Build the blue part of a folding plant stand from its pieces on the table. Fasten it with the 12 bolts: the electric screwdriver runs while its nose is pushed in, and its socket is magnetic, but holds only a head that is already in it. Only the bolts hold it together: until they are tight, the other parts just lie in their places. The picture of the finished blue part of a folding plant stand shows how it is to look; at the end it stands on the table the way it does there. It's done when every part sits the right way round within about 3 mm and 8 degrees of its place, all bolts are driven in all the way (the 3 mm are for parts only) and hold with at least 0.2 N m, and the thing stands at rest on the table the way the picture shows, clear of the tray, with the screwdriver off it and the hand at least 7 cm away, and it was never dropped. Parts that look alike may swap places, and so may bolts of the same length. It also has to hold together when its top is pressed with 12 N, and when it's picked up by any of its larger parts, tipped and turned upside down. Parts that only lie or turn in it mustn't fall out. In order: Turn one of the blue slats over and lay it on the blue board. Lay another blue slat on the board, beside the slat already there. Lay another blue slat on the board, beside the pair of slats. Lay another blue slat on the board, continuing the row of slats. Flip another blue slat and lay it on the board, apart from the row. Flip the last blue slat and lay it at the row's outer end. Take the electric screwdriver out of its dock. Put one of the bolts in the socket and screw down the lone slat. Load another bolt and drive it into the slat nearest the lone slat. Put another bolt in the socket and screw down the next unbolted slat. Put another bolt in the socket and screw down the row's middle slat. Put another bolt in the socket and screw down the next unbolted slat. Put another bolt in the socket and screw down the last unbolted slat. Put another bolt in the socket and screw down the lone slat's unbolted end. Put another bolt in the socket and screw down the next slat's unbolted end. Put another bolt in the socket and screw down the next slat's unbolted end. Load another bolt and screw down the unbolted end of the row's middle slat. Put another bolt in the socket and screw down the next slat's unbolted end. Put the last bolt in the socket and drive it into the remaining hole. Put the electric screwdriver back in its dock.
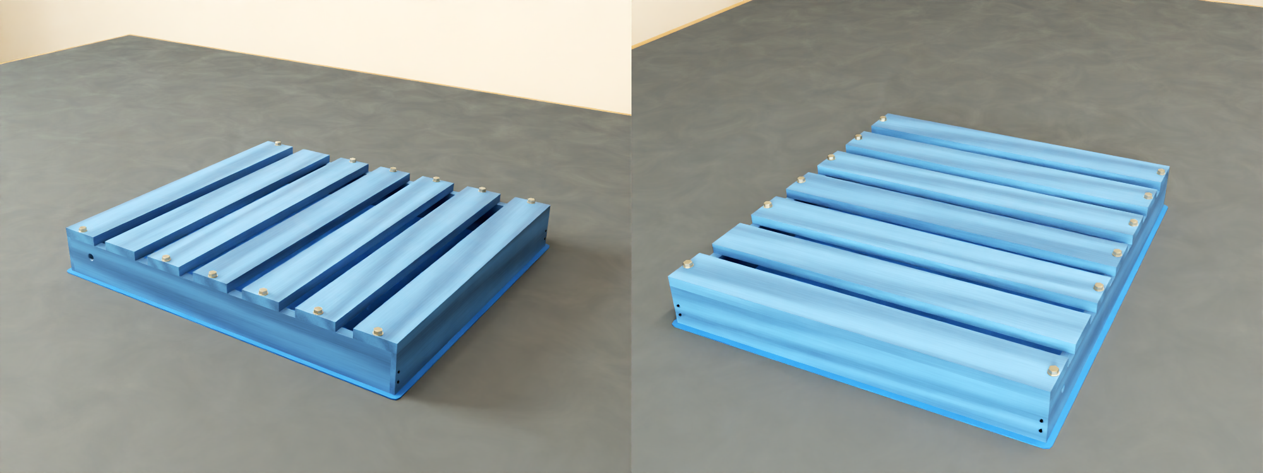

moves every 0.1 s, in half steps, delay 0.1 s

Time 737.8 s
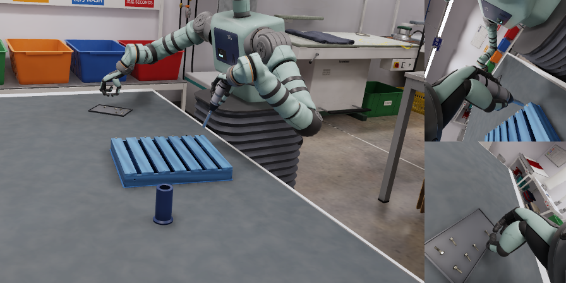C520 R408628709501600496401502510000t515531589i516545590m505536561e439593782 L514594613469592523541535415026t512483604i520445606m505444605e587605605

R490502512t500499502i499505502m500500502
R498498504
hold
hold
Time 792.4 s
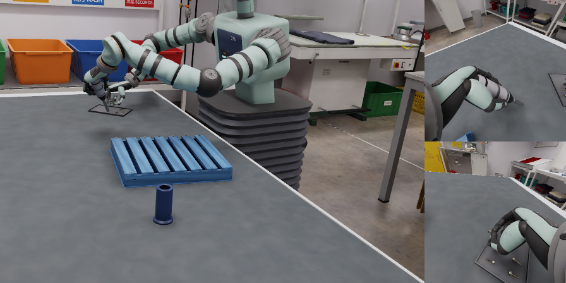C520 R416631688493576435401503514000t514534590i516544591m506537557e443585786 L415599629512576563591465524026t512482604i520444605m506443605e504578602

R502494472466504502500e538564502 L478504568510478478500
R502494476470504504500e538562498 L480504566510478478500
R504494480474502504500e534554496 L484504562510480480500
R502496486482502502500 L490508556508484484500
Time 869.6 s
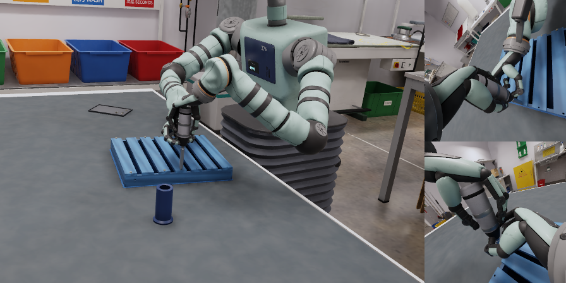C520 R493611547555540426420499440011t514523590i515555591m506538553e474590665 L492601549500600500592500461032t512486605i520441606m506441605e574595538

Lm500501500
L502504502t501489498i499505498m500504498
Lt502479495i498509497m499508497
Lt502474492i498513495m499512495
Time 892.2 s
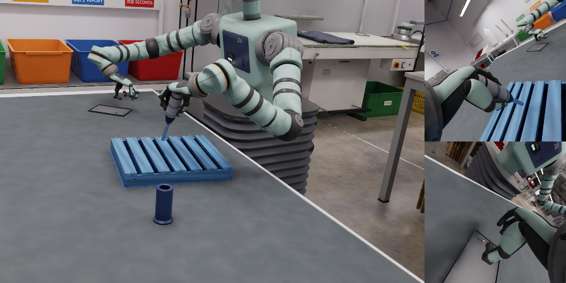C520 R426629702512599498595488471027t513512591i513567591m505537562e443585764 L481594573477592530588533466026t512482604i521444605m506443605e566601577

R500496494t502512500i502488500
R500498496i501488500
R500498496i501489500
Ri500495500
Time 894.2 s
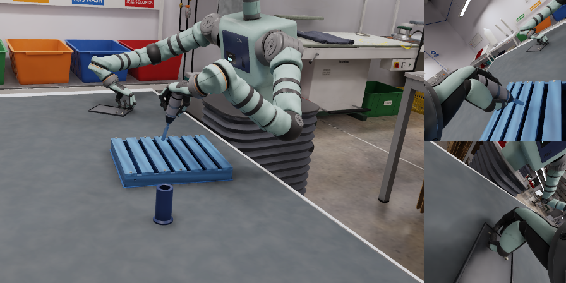C520 R426639703511599497595489471000t514531590i516548591m506537562e446591763 L481594573477592530588533466026t512482604i521444605m506443605e566601577

R500502502
R498502502
R496502504
R494500504
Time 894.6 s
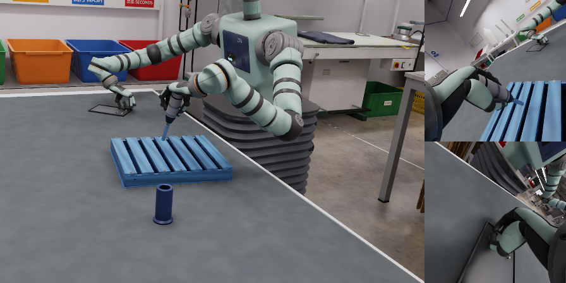C520 R425640703511599497595489471000t514531590i516548591m506537562e446591763 L482594573477592530588533466026t512482604i521444605m506443605e566601577

R494500504i499501501
R496498502t500499501
R498498502
hold
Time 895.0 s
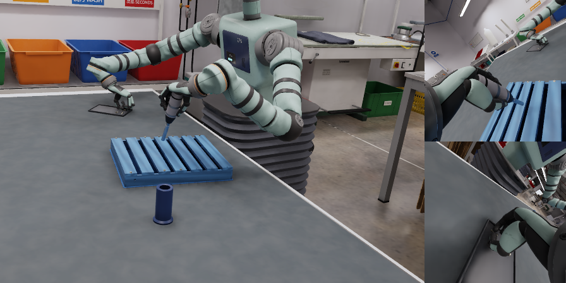C520 R424640703511599497595489471000t515531590i515549592m506537562e445591762 L482594573477592530588533466026t512482604i521444605m506443605e566601577

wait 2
Rt501498502
Rt500502501i500497500
Rt500504501i501495500
Ri501495500
Rt500504500i501496499
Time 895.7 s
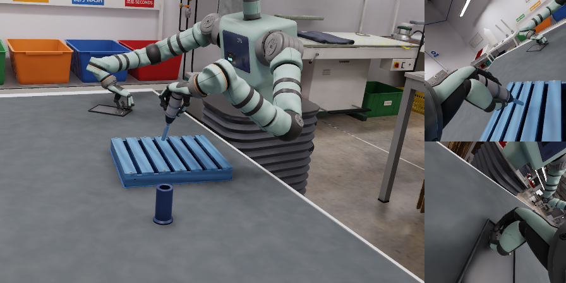C520 R424640703511599497595489471000t515534590i516546592m506537562e445591762 L482594573477592530588533466026t512482604i521444605m506443605e566601577

Rt500500499i500499499
Rt500501498i500498498m500500498
Rm500500497
Ri500499499
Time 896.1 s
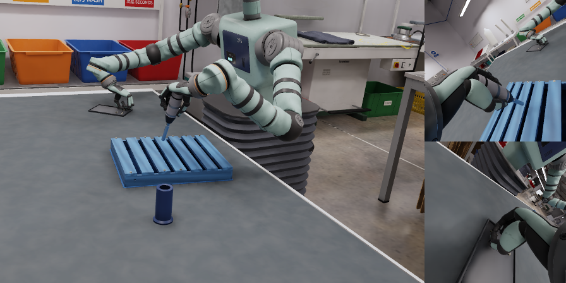C520 R424640703511599497595489471000t514534590i516545591m506537561e445591762 L482594573477592530588533466026t512482604i521444605m506443605e566601577

Ri500499500m500500497
R502494502 L498494508502500496500
R502490502t501501500 L492496518504500492500
R504482498 L482496530506500486500
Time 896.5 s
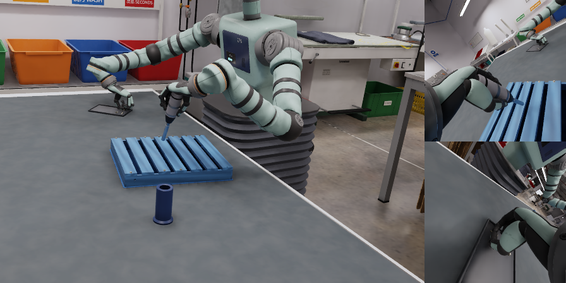C520 R424640703511599497595489471000t514534590i516545591m506537558e445590762 L481594574479593531589532466026t512482604i521444605m506443605e565600576

R508476496 L472494544510500480500
R520474486496502498500i500498499m500500499 L464494554512500476500
R534474474492506496500 L462494560514502472500e446476490
R548478460490510494500 L460494562516502470500
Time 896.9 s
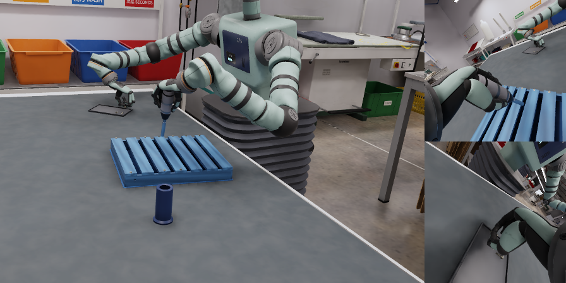C520 R427635700511599495595488470000t515534590i516545591m506537557e445590764 L474594584494592539593519468026t512482604i521444605m506443605e557595573

R560482446488512490500t500502499 L458494564516500470500
R568482440486512490500 L458496564516500470500
R572482439484512490500 L460498564516500470500
R574482437484512490500e526546482 L460498564514500470500
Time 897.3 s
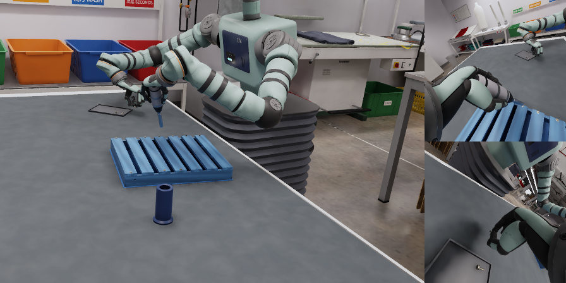C520 R441631688516598485591479464000t515534590i516545591m506537557e449596763 L465594598517585550595500468026t512482604i521444605m506443605e544589573

R574482437484512490500 L458498566514500470500
R572482439484512490500 L458502566516500470500e428488527
R570482441484512490500 L460508566516500470500
R566484444484512492500 L462518566516500470500
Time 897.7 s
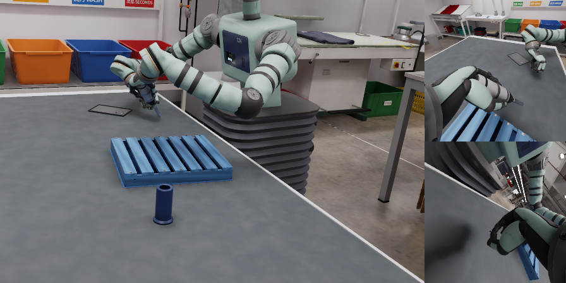C520 R457628673521594473585468459000t515534590i516544591m506537557e455605758 L456595613536572559592481467026t512482604i521444605m506443605e529585578

R558486452486510492500 L462528566514500470500
R542490466490508494500 L462534564514500472500
R526492478494504496500 L466536564514500472500
R514496490496502498500 L478534558510500478500
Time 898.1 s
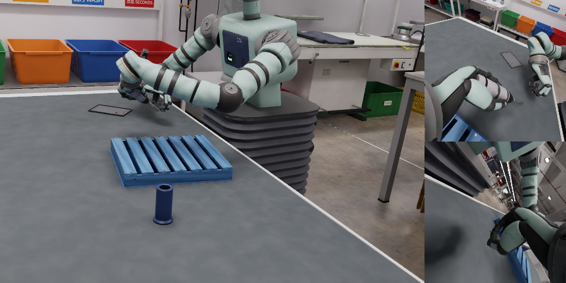C520 R468626664524590463581461456000t515534590i516544591m506537557e459611755 L448602627552554567585464463026t512482604i521444605m506443605e516585587

L490530552508500484500
L502522540506500492500
L512514528502500498500
R504496500 L514508518
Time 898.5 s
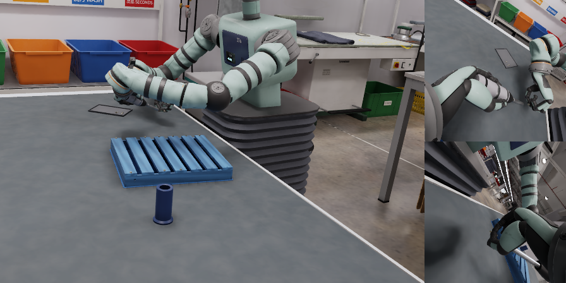C520 R469625663524589462580460456000t515534590i516544591m506537557e460611755 L446608637558544569581457460026t512482604i521444605m506443605e514588592

L512504510
L506498506
hold
L502496500
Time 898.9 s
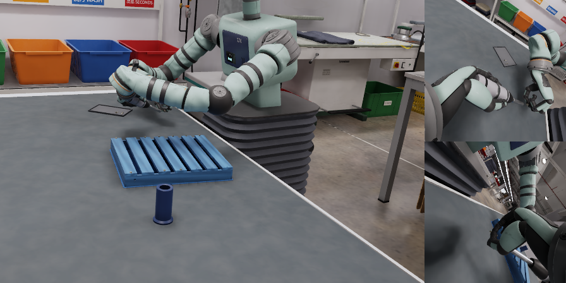C520 R469625663524589462580460456000t515534590i516544591m506537557e460611755 L447609639557544569581457460026t512482604i521444605m506443605e515590592

hold
hold
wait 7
Ri500499500
hold
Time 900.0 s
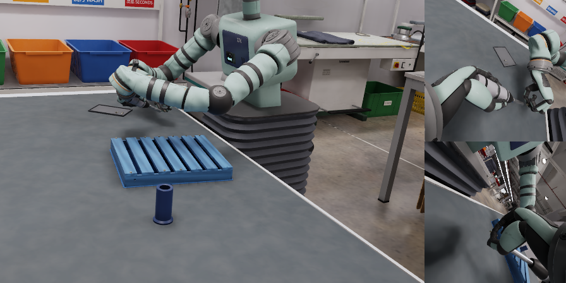C520 R469625663524589462580460456000t515534590i516544591m506537557e460611755 L447609639557544569581457460026t512482604i521444605m506443605e515590592

L502496502500498498500
R500496500 L502496502496496494500
R500496498 L504496502490494490500
R500496498 L504494502484490484500
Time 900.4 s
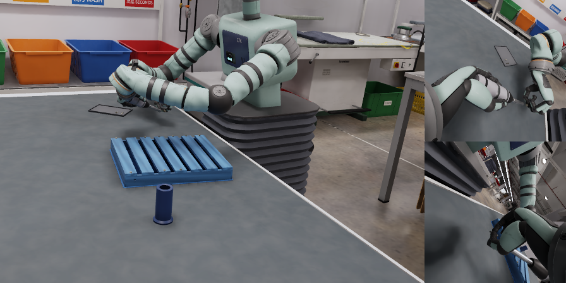C520 R469625663524589462580460456000t515534590i516544592m506537557e459611754 L447610639558544569580452464026t512482604i521444605m506443605e515589591

R500498498 L502494504482486480500
L502496504480484478500
L504494502480486480500e488482500
L504494502486490484500
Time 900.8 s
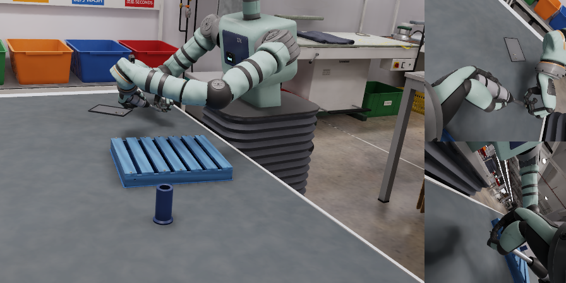C520 R468625662524589462580460456000t515534590i516544592m506537557e459611754 L448610640557545569574435481026t512482604i521444605m506443605e513584590

L502494502490492488500
hold
hold
hold
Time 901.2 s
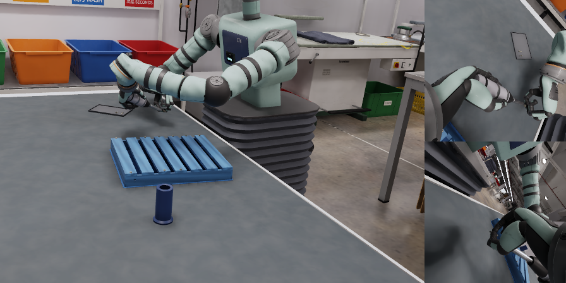C520 R468625662524589462580460456000t515534590i516544592m506537557e459611754 L447609640557545569571431486026t512482604i521444605m506443605e512582590

hold
hold
hold
hold
hold
Lt504475492
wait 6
R500496500
R496496498498496494500
R492498494494494488500
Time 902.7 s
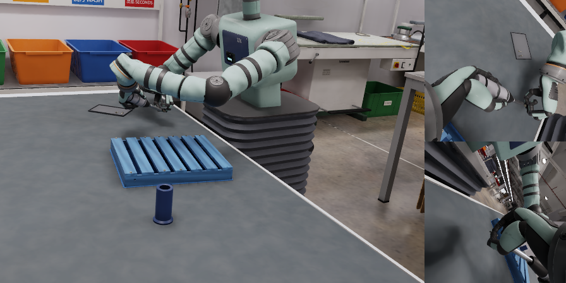C520 R468625662525589462580459457000t515534590i516544592m506537557e459611753 L448609640557545569571431486026t512482604i521444605m506443605e512582590

R492498492494496488500
R492494494496496492500
R496492496
R500494498
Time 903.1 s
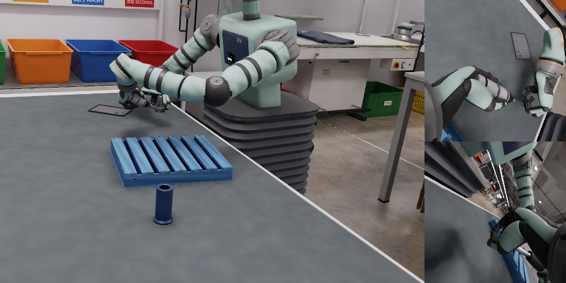C520 R466625660533585460578451461000t515534590i516544592m506537557e458611751 L447609640557545569571431486026t512482604i521444605m506443605e512582590

hold
Ri500498499
hold
hold
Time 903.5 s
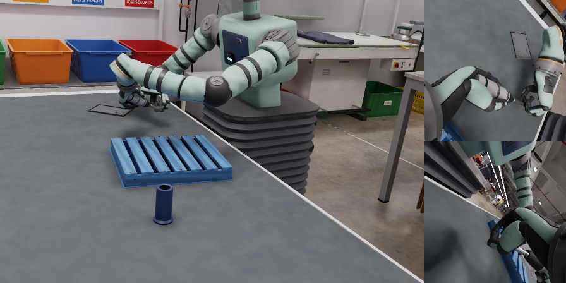C520 R466625660533585460578451461000t515534590i516544592m506537557e458611751 L448609640557545569571431486026t512482604i521444605m506443605e512582590

hold
hold
Lt503475492
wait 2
R502496498
R500494496
R500492494
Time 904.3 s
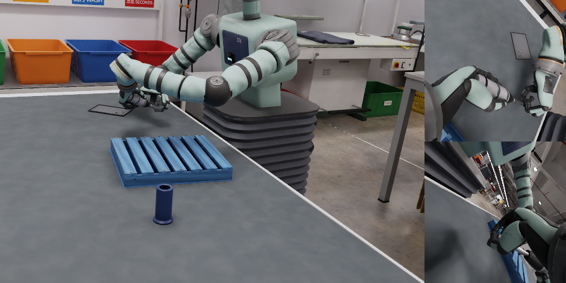C520 R466625660533585460578451461000t515534590i516544592m506537557e458610750 L447609640557545569571431486026t512482604i521444605m506443605e512582590

R500494496
hold
R504498506
R506502508
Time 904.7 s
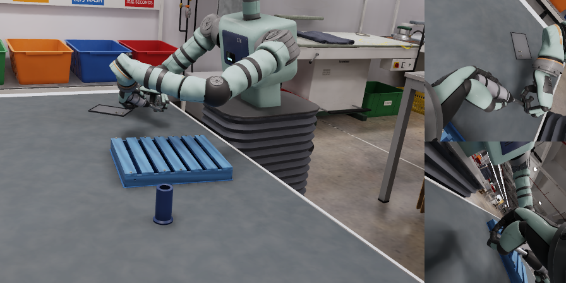C520 R466624659533585460578451461000t515533590i516544592m506537557e458610750 L447609640557545569571431486026t512482604i521444605m506443605e512582590

R508504510
R510504510
R510502508
R510500508
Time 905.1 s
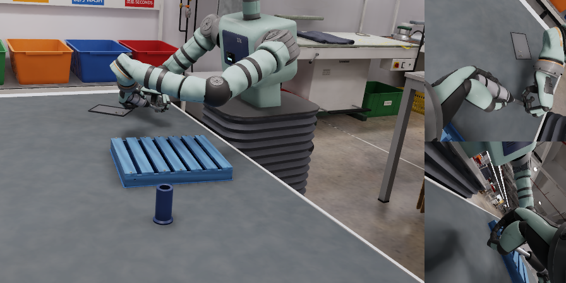C520 R467625661533585460578451461000t515534590i516544592m506537557e459611752 L448609640557545569571431486026t512482604i521444605m506443605e512583590

R508498508
R506494506
hold
hold
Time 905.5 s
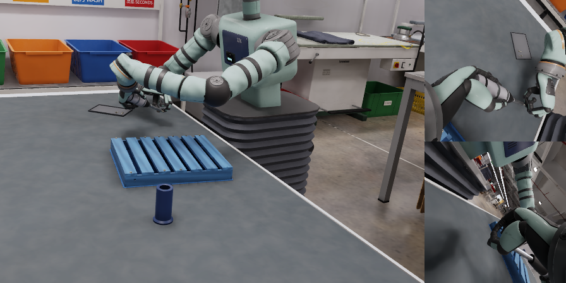C520 R468625662533585460578451461000t515534590i516544591m506537557e460611753 L447609640557545569571431486026t512482604i521444605m506443605e512582590

Lt504475492
hold
hold
hold
